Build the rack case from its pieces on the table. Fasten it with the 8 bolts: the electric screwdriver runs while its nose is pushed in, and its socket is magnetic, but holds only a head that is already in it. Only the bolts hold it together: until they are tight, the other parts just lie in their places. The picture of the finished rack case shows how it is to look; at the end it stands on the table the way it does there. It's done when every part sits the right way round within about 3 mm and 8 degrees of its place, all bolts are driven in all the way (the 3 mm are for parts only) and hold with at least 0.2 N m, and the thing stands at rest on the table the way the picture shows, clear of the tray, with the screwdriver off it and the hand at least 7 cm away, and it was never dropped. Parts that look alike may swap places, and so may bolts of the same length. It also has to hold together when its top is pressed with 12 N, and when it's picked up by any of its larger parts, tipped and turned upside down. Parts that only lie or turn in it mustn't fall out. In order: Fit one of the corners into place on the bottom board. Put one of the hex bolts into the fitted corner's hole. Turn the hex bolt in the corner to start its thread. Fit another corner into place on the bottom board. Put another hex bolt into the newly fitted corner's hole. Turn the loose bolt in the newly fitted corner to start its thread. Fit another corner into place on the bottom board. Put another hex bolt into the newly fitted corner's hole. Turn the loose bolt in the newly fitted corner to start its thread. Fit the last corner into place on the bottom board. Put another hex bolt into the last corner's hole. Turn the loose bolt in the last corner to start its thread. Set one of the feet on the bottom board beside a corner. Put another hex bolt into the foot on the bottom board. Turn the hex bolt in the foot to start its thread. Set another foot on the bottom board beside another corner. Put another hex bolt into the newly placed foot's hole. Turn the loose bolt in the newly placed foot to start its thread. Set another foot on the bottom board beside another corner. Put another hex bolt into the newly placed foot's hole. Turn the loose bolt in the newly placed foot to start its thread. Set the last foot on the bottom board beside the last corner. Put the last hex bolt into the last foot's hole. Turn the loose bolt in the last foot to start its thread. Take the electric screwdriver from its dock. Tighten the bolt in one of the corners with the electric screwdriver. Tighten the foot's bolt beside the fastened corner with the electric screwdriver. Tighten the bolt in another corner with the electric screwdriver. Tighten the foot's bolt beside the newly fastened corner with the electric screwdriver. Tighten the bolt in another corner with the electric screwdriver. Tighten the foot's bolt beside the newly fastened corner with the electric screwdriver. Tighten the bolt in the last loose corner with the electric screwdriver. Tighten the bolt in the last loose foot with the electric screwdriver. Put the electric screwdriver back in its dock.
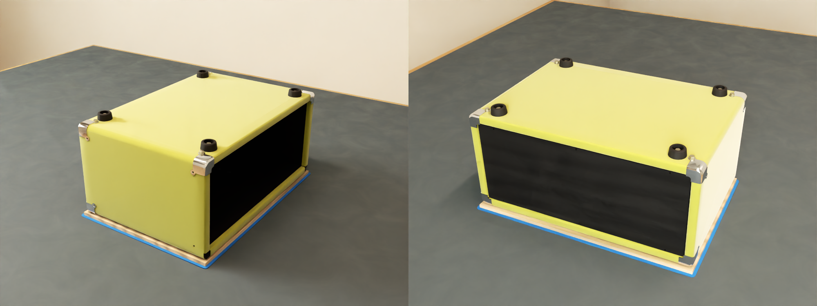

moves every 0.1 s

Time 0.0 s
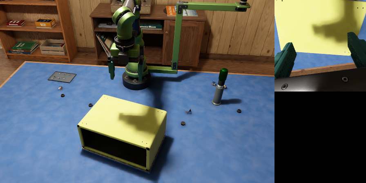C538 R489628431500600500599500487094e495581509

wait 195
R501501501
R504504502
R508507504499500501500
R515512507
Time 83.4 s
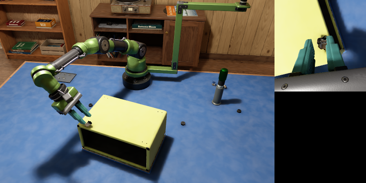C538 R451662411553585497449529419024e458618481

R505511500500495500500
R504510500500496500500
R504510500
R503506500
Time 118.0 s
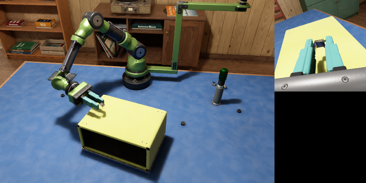C538 R461658428581510443442504418022e449600507

R481514497491514495500e490510499
R488517498495509498500
R495515499498505499500
R497510500
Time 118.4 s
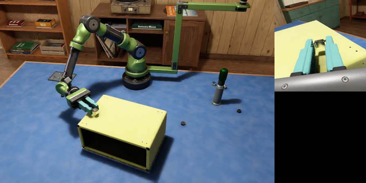C538 R456664427572500430430500428022e445604506

R499506500
R500502500500500500507
hold
hold
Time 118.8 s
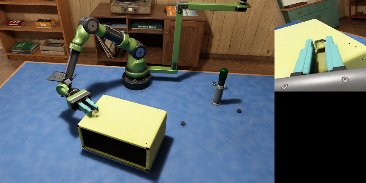C538 R455666427571500430430500429022e445605506

hold
hold
hold
hold
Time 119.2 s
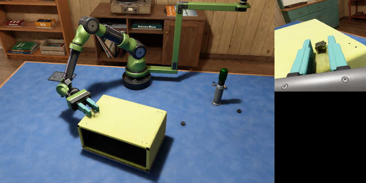C538 R455666427571500430430500429029e445605506

hold
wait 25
R498498501
R496496503501499501500
R493491506502498502500
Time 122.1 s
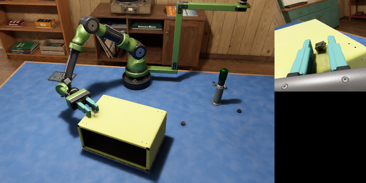C538 R455665428572500430430500428029e445605507

R493487506505497504506
R495485504512495507500
R497485501518493511500
R499488498522491514500
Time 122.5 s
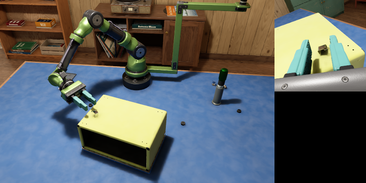C538 R452659430575520437435505424035e452598508

R499492497524491516500
R499495496525491518500
R498496497525491519500
R498498497524493518500
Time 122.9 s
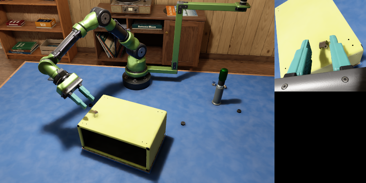C538 R451656428572558463443520420035e460595502

R499501498521495516500
R500504499515496512500
R501506499509497508500
R502505499505498504500
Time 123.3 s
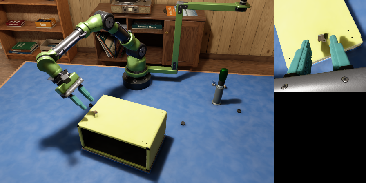C538 R451657428561577484444528422035e464597496

R502504499
hold
hold
hold
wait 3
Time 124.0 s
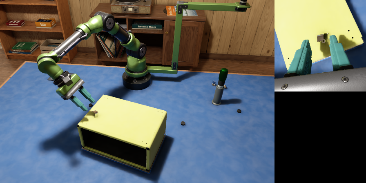C538 R451658428561578486444529422035e464597495

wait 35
R500500500500500501500
R501499500501500504500
R503499499502500508490
R505499498504501515500
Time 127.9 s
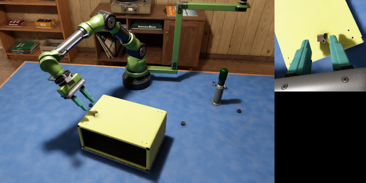C538 R452658427556582487442527423035e466596495

R508499498506501521500
R510499498506501526500
R510500498506501530500
R510500497505501532500
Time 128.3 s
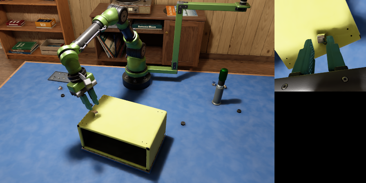C538 R456658426521598495434510426025e480589497

R510500497504501532500
R509501497503502530500
R508502497501502527500
R505504498500501520500
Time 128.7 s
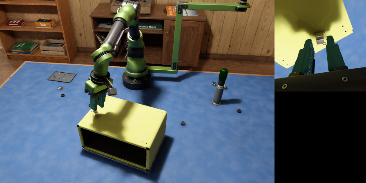C538 R459658425477597499434484427025e494586498

R503505499501500513500
R500505500501500507500
R500504500500500503500
R500503501
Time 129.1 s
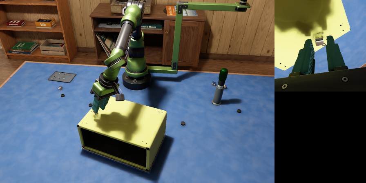C538 R460660425464593500436475427025e498586498

hold
R500500500
hold
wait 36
R499507501500499500500
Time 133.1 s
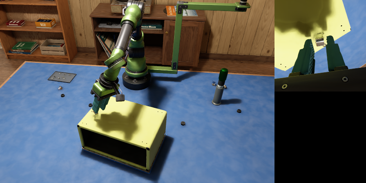C538 R460660425464593500436475427025e498586498

R497516502500497500500
R496517501500497500500
R497512500
R498506499
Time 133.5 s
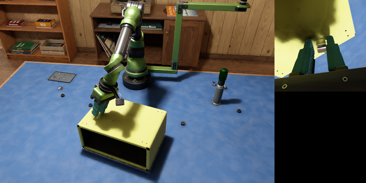C538 R459666425464593499439476425025e497587497

R499503500
hold
R500500500
R500500500500500500491
R500500500
hold
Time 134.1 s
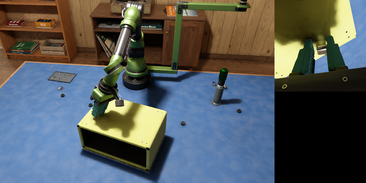C538 R458667425464593499439476425025e497587496

hold
hold
hold
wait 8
R500498500
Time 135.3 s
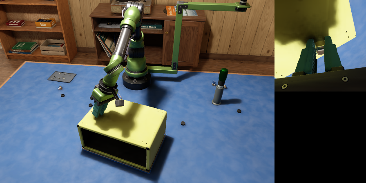C538 R458667425464593499439475425018e497587497

R501495500
R505491500500499499500
R511487500501498499500
R522486501502497499500
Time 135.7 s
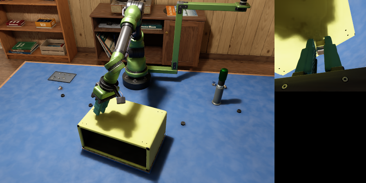C538 R461663425465594499440477424018e498586498

R536489502503496498500
R546493505503495497500
R551496507504495497500
R554499507505494497500
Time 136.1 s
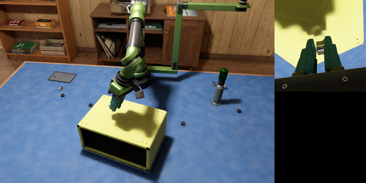C538 R479660427468595501444482419018e502585501

R555499505505494497500
R555500505505494497500
R556501504505494498500
R555503504505494499500
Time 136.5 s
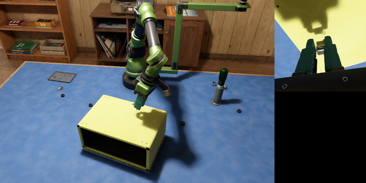C538 R504660428472596505452490413018e508586500

R552506506505494499500
R548509506505494499500
R542511505505495499500
R533512504504496500500e510510490
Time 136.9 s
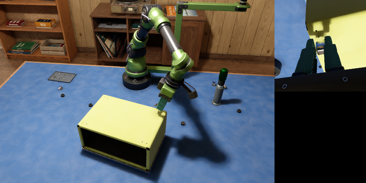C538 R525663430472595510459498409018e516590496

R523513503
R513512501501499500500
R507509501
R502505500
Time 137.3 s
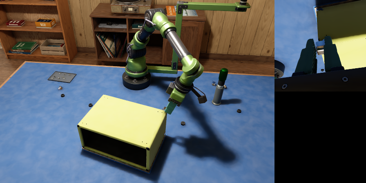C538 R532668431471595511462499408018e518593493

R500502500500500499500
hold
hold
hold
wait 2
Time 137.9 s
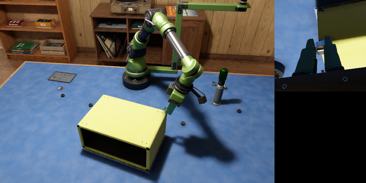C538 R532669431472595511462500408018e518593493

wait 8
R500501500
R499503500499500500500
R499505499
R499505499
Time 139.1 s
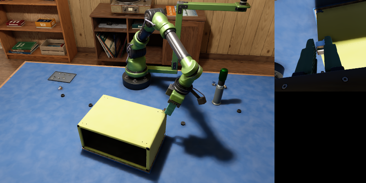C538 R531670431472595511462499408018e518593493

R498504500
R498502500
R498500499
hold
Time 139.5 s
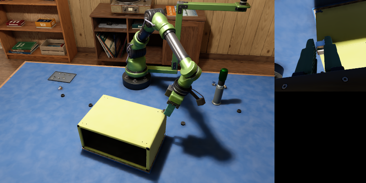C538 R530671430472595511462499408018e518593493

R499500500
R498500500
R498500499
R498500499
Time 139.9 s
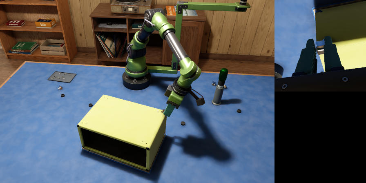C538 R530671430472596511462499408018e518593493

R497500499
hold
hold
hold
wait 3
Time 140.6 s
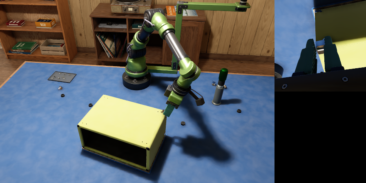C538 R530671430473596511462499408018e518593493

R500500500
R500500500500500501507
hold
hold
R501500500
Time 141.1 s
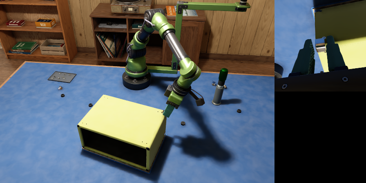C538 R530671430472595511461499408025e518593493

R501499500
R502496500
R504494501
R507496504
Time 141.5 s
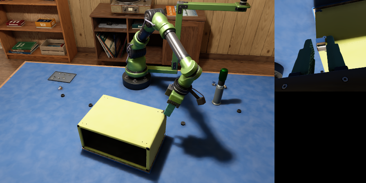C538 R531669430472595511462499408025e518593493

R509499506
R511502506
R511504505
R507506503
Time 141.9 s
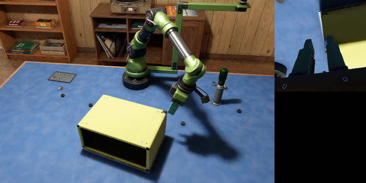C538 R535670433472595511462499408025e520593494

R502507502
R499505502
R497502502
R496500502
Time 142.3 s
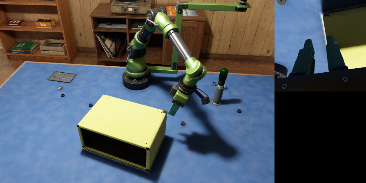C538 R535672434472595511462499408025e520593494

R496500502
hold
R498500501
R498499501
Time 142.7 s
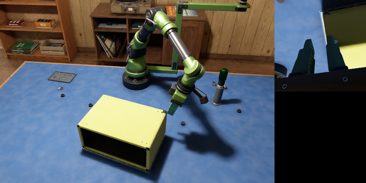C538 R534672434472595511462499408025e519592495

R497499501
R496499500
R496499500
R496499499
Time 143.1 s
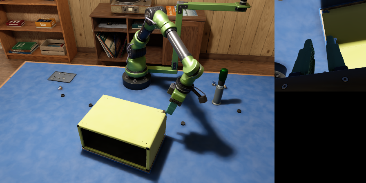C538 R533671434472595511462499408025e519592495

R496500498
R497500498
R498500498
R498501498
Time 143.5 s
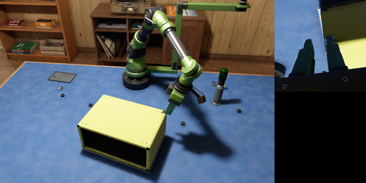C538 R532671434472595511462499408025e518592495

R498500498
R499498498
R500495498
R501492499
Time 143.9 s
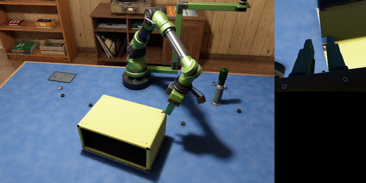C538 R531670433472595511461499408025e518592495

R500489500
R495486500
R491485499
R490484498
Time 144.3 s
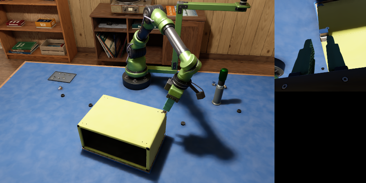C538 R529664433472595511462499408025e517590496

R491486498
R494492499
hold
hold
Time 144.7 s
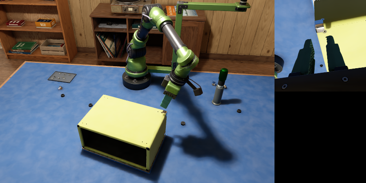C538 R527660432472595511462499408025e516589497

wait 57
R500499500
R499496500499499500500
R497492500
R492485499499498502500
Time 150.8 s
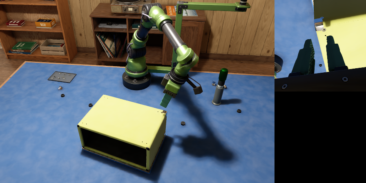C538 R526659432472595510462498407025e515589498

R485478497497496503500
R478470496496494503500
R471464496496492504500
R467460498496492505500
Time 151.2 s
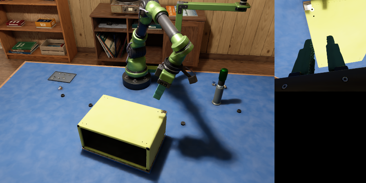C538 R517646431466594502471492405025e512585503

R464458502496493506540
R463459505496493506540
R463460507496493505540
R461462509497494505540
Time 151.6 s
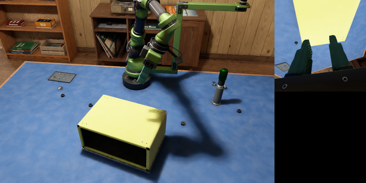C538 R503630433460591494481485403033e506580513

R460464511498495505536
R460466514499495505500
R461466516500495505500
R460468519500496504500
